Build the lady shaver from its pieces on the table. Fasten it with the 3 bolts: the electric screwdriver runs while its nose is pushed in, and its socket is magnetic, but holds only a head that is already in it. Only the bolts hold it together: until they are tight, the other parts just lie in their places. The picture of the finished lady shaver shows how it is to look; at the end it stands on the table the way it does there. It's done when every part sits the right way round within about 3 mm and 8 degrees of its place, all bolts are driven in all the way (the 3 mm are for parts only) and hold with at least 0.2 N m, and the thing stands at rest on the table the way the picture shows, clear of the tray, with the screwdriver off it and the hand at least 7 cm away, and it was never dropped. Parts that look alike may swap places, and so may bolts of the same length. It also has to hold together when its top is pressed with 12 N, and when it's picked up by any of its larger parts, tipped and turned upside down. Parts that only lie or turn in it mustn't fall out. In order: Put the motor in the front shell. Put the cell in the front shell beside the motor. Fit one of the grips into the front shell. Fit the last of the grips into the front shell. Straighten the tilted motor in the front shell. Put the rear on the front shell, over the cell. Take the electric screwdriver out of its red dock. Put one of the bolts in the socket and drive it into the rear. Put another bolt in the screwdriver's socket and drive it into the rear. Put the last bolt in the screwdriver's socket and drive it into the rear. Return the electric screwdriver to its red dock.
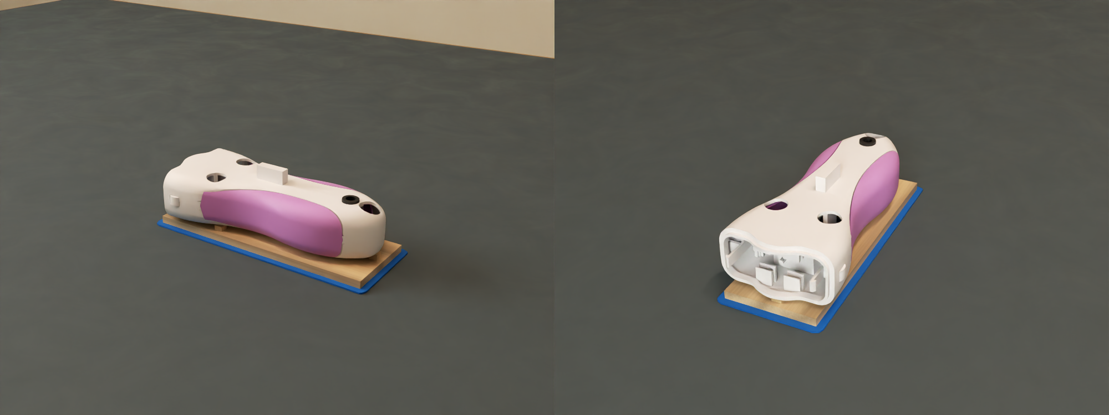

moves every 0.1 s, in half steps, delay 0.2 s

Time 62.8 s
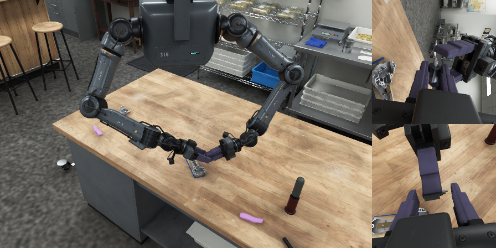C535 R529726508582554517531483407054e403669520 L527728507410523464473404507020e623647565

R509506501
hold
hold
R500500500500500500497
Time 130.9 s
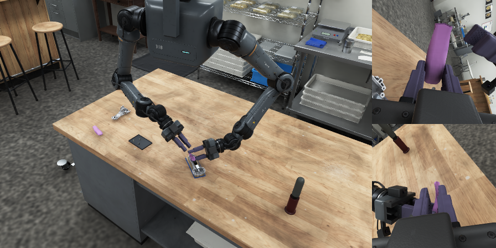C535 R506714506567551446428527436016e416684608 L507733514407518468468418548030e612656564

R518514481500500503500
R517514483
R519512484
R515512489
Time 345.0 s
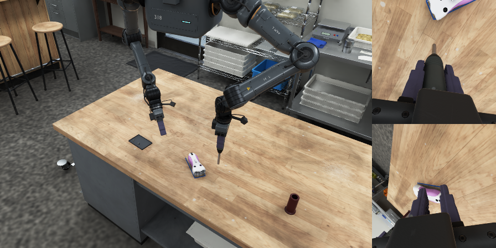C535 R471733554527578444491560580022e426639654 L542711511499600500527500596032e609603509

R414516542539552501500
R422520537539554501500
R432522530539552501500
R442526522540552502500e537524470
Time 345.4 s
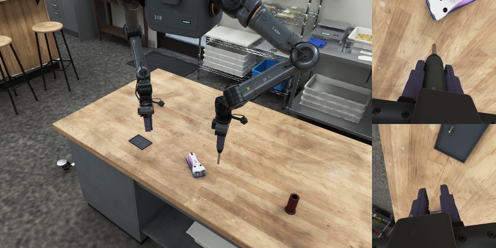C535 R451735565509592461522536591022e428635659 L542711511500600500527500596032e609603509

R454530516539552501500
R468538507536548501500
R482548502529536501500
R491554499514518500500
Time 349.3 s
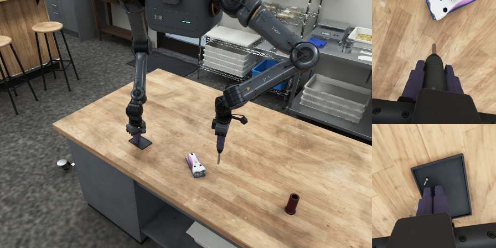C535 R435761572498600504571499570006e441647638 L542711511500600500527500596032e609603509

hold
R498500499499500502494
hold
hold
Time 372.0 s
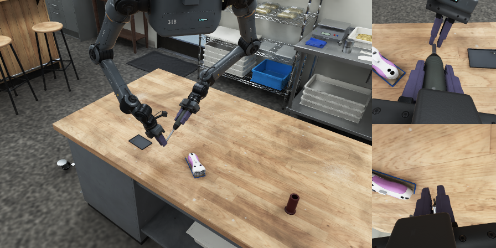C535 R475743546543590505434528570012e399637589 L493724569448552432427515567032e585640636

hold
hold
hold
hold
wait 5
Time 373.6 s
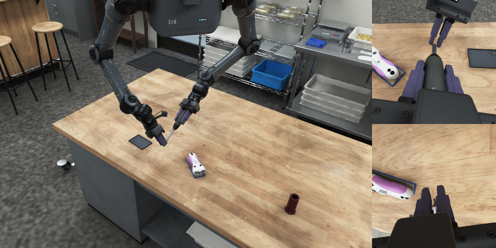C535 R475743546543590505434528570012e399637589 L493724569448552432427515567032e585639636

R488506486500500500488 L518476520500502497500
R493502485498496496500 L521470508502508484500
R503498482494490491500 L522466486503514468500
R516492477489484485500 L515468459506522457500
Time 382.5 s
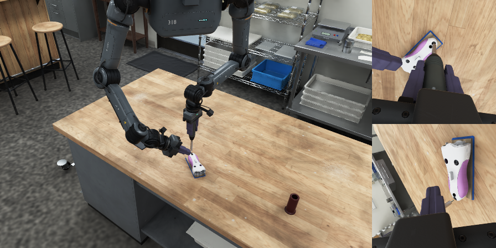C535 R508733521577558527445581482000e414647547 L510719543500600501558499582032e570652610

R525528506 L500508500
R524528507 L500504500
R523528509 L500502500
R520524507 L500502500
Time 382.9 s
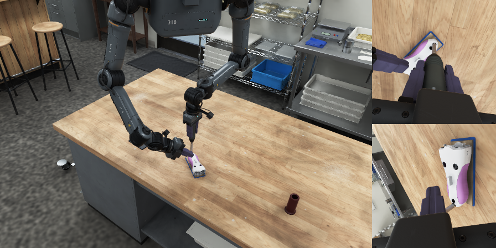C535 R513739523577558527445582482000e420649545 L510722542500600501558499582032e570652610

R515520503
R510516503 L500502500
R509514504 L498502499
R508514503 L498502499
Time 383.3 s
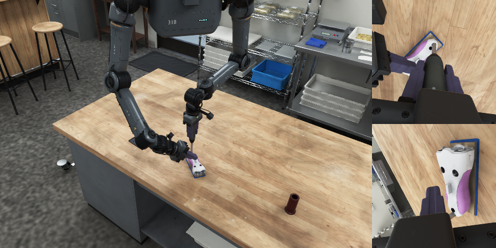C535 R517744524577558527445582482000e427650544 L511723542500600501558499582032e570652610

R506512502
R504508501 L500500500
R503506500 L500502500
R501506498
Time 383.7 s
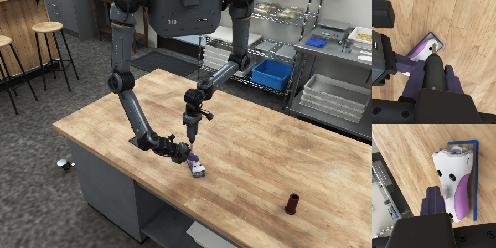C535 R519747525577558527445581482000e431650542 L511724542500600501558499582032e569652609

R500506500
hold
hold
hold
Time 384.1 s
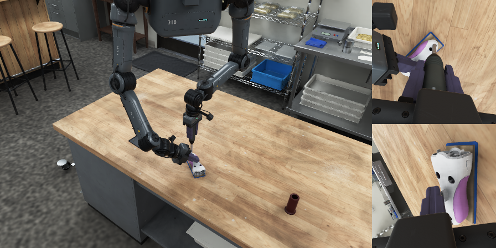C535 R519748525577558527445582482000e432650542 L511724542500600501558499582032e569652609

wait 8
L500500500
L500502500
L500504500
L500504500
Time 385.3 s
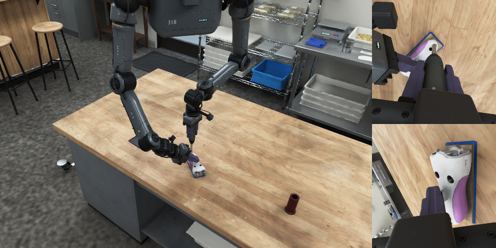C535 R519749525577558527445581482000e432650542 L511725542500600501558499582032e569652609

L500504500
L502506501
L502506501
L502506501
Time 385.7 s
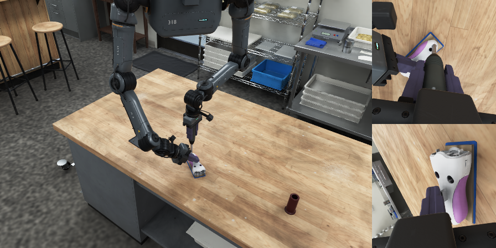C535 R519749525577558527445581482000e432650542 L511725542500600501558499582032e569652609

hold
L500506500
hold
L502508501
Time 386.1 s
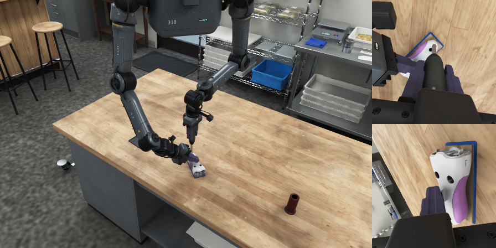C535 R519749525577558527445581482000e432650542 L511726542500600501558499582032e569652609

hold
hold
L500506500
hold
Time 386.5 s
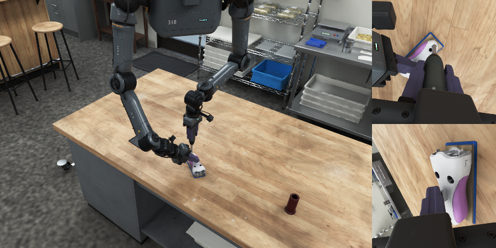C535 R519749525577558527445581482000e432650542 L511726542500600501558499582032e569652609

hold
hold
hold
L500508500
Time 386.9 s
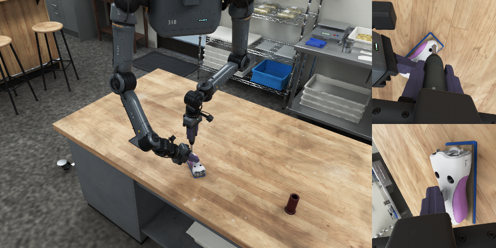C535 R519749525577558527445581482000e432650542 L511726542500600501558499582032e569652609

hold
hold
hold
L501508498
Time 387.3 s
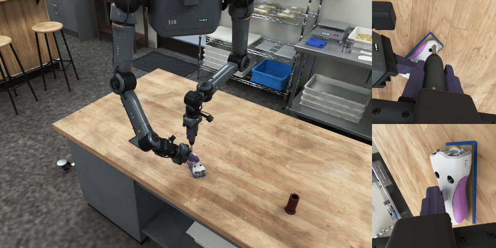C535 R519749525577558527445581482000e432650542 L510726542500600501558499582032e569652609

L500508500
hold
hold
L500506500
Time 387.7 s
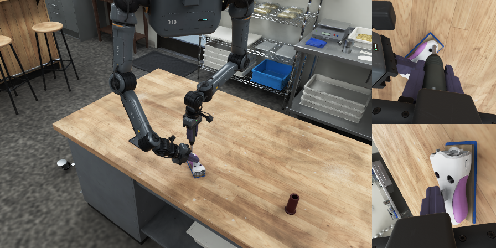C535 R519749525577558527445581482000e432650542 L510727542500600501558499582032e569652609

hold
hold
L499508502
hold
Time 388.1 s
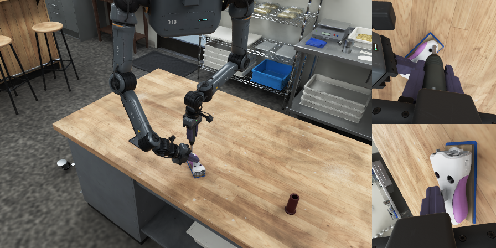C535 R519749525577558527445581482000e432650542 L510727542500600501558499582032e569652609

hold
hold
hold
L500508500
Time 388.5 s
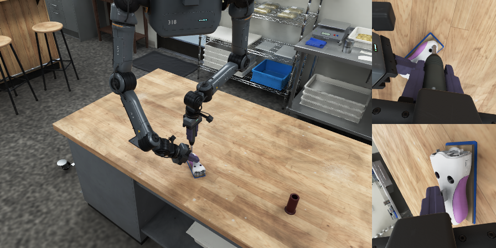C535 R519749525577558527445581482000e432650542 L510727542500600501558499582032e569652609

hold
hold
hold
L502508501
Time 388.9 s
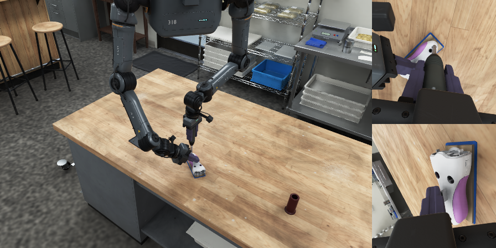C535 R519749525577558527445581482000e432650542 L510727542500600501558499582032e569652609

hold
L499508502
L500508500
L500508500
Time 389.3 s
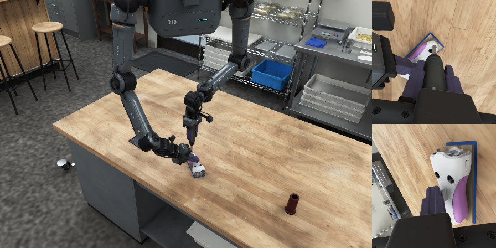C535 R519749525577558527445581482000e432650542 L510727542500600501558499582032e569652609

hold
hold
L500508500
hold
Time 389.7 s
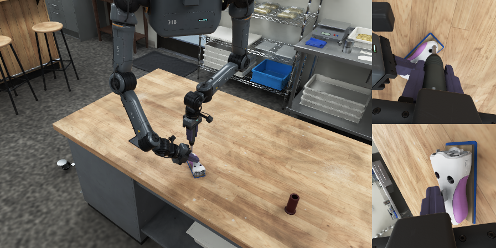C535 R519749525577558527445581482000e432650542 L511728542500600501558499582032e569652608

hold
hold
hold
hold
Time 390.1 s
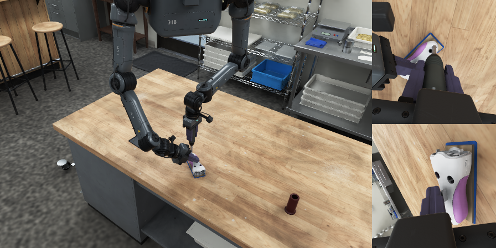C535 R519749525577558527445581482000e432650542 L510728542501600501558499582032e569652608

hold
hold
hold
hold
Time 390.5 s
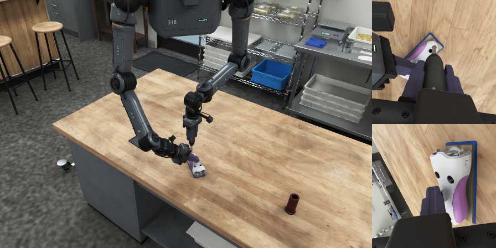C535 R519749525577558527445581482000e432650542 L510728542501600501558499582032e569652609

hold
hold
L500506500
L500500500
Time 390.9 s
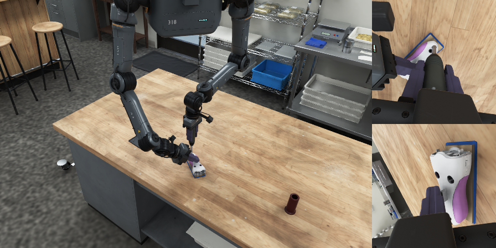C535 R519749525577558527445581482000e432650542 L510728542500600501558499582032e569652609

L500496500
L500496500
L500494500
L500490500
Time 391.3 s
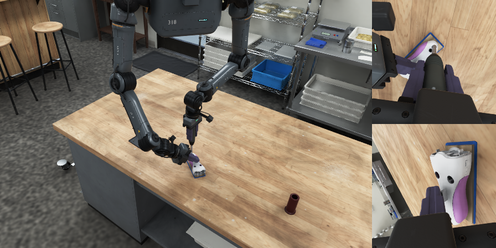C535 R519749525577558527445581482000e432650542 L511727542500600501558499582032e569652609

L501484498
L500478500
L500474500
L500470500
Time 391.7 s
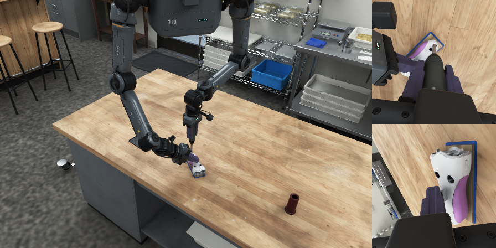C535 R519749525577558527445581482000e432650542 L511724542500600501558500582032e570652609

L501472498
L501486498
hold
hold
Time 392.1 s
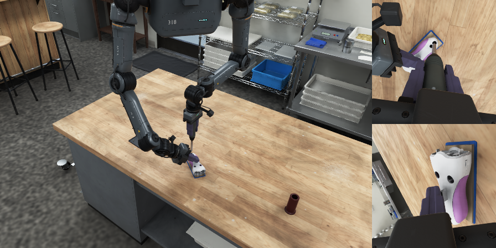C535 R519749525577558527445581482000e432650542 L511719542500600501558500582032e570652610

hold
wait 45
R497494498 L500490500
R492482497 L499476502
R485472497 L498462499498500499500
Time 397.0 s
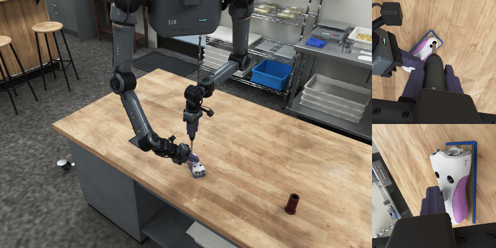C535 R519748525577558527445581482000e432650542 L511719542500600501558499582032e570652610

R483468496 L501454498
R476464493 L502454497
R468454490 L501464498502500501500
R463454490 L498478499
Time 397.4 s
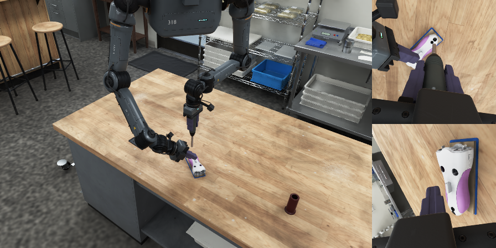C535 R516742524577558527445581482000e426650544 L511710542501600500558500582032e571652610

R467464491 L500490500e502498497
R482478494
R495492497
hold
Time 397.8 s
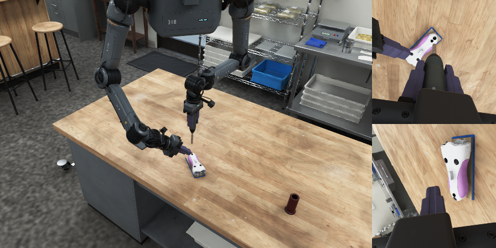C535 R508733522577558526444581482000e415648547 L511706542500600501558499582032e570651611

hold
R500500500498498499500
hold
R498500499500500500500
hold
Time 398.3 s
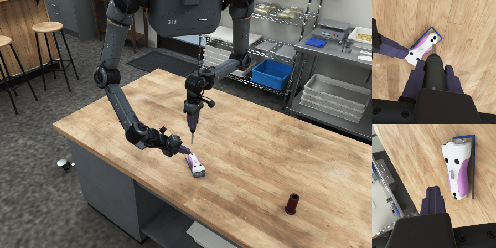C535 R508733522577558527445581481000e414647547 L511707542500600501558499582032e571651611

R500500500
B500500498
B500500490
B500500478
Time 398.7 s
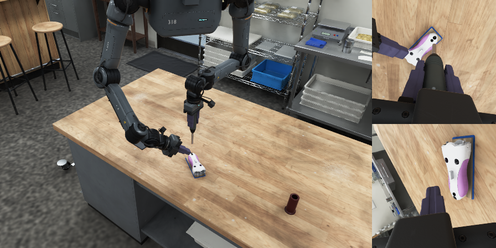C535 R508733522577558527445581481000e414647547 L511707542500600501558499582032e571651611

B500500466
B500500455
B500500445
B500500436
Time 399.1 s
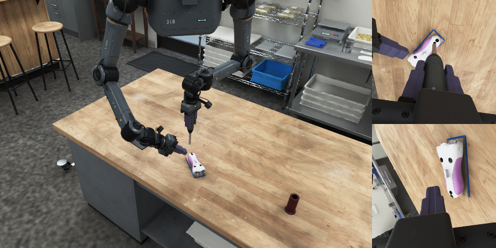C535 R503733521579558521444581486000e411647552 L507707541500600501564499577032e572651606

B500500430
B500500427
B500500426
B500500427
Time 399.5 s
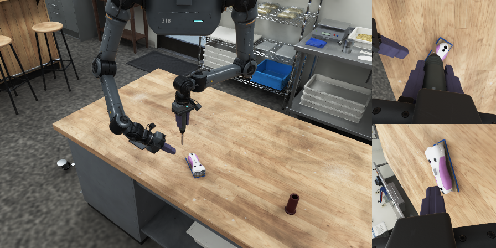C535 R489733521581558504442581497000e406647569 L497707540500600500578499562032e573651591

B500500430
B500500435
B500500443
B500500453
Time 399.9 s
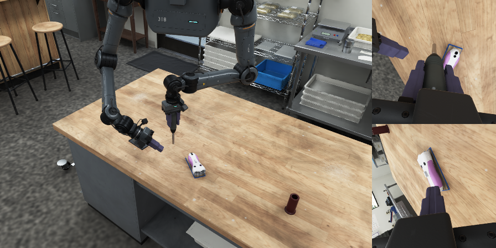C535 R473733525580558486443581510000e404647591 L486707541500600500590499543032e572651574

L500498500 B500500463
B500500474
B500500487
hold
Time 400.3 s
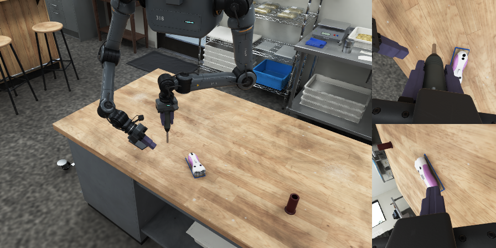C535 R465733529578558475445581518000e405647605 L479707543500600500595499531032e568651563

hold
hold
hold
hold
hold
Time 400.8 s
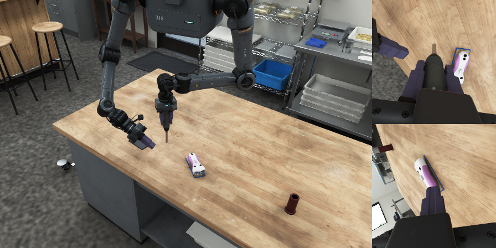C535 R464733529577558474445581519000e405647607 L479707544500600500596499529032e568651561

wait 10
R500500500500500500522
R492504511504500505500 L510500503498500506500
R479510529511500515500 L526502509496498517500
R467514553517502527500 L546506518490498527500
R457518567523504536500 L560508523486498537500
R449520574524506542500 L569508527487500542500e635428432
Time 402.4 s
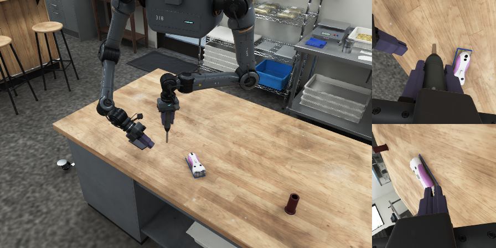C535 R462734532574563477441577522011e404646610 L481707544494600499595506530032e574650562

R445520574525508545500 L576508532487500545500e622418464
R443520582525510545500 L582506537486500544500
R443516582523512544500 L583504528481502543500
R443514580521514542500 L583502525481504543500
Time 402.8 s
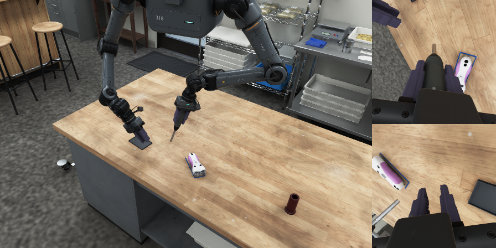C535 R450738548550586487422551537022e399642622 L495709551464593489588537529032e602635550

R443514580519516543500 L581502528483506544490
R449522572515516538500 L576500528484510540490
R455534556511514530500 L569498527484512536490
R467546536508510520500 L555496522488510531500
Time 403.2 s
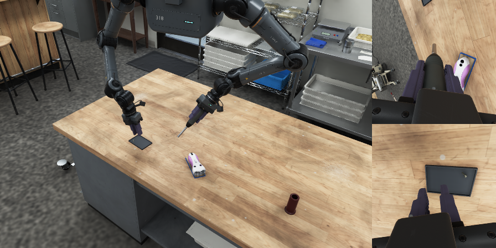C535 R437742566518598499416516551022e397637633 L513710557435573479571568519032e619618549

R484552516503504510500 L540498514492508521500
R496550502 L524498505495504514500
R501540498499500502500 L508498503498502506500
R502526501 L500500503
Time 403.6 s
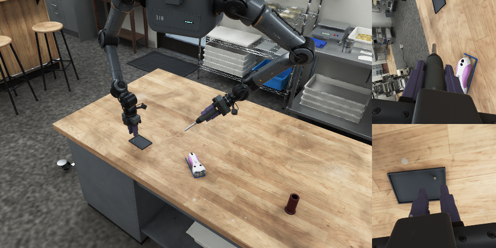C535 R430751575503600504418500558022e398638634 L525709562419555479555583507032e622613549

hold
hold
hold
hold
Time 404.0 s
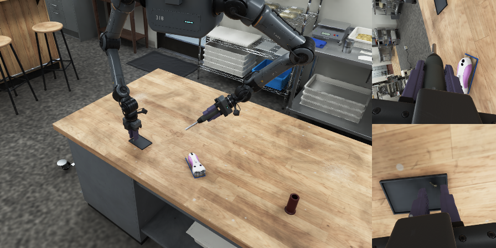C535 R430757575502600503419500558022e400640631 L526709562418553479553585506032e622613549

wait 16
R500500500500500500497
R500504500500496500500
R500508500500492500500
R500508500500494500497
hold
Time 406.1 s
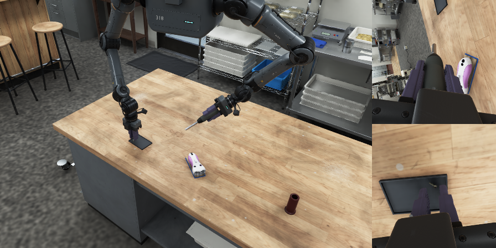C535 R430758575502600503417500556019e400640631 L526709562418553479553585506032e622613549

R502506501
R500510500
R501512498e498504489
R501510498
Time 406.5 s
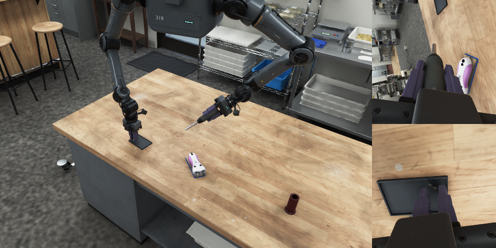C535 R430759575502600504416499555016e400640630 L526709562418553479553585506032e622613549

R498510499
R499508502
R500504500
R500502500
